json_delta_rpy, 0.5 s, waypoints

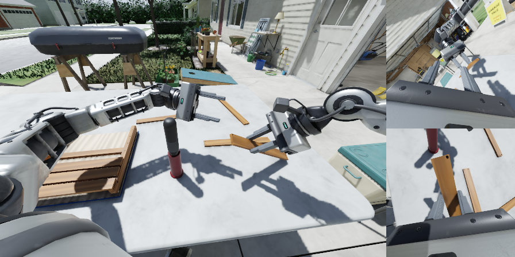R 444 -20 135, 1 60 -80, 85 41 32, 32. L 447 101 227, 0 -100 -1, -50 0 -87, 52. Base. Head 24 40. Camera 118 35 428, 70 31 -64, 41 -91 0

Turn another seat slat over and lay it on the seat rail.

{"right": {"position": {"x": 2.0, "y": 3.7, "z": 53.0}, "rotation": {"roll": 18.6, "pitch": -8.7, "yaw": 6.0}, "grip": 0.20}, "left": {"position": {"x": -0.1, "y": 0.4, "z": 0.2}, "rotation": {"roll": -0.4, "pitch": 0.1, "yaw": 0.1}}, "base": {"forward": -0.1, "left": 0.0, "turn_left": 0.0}}
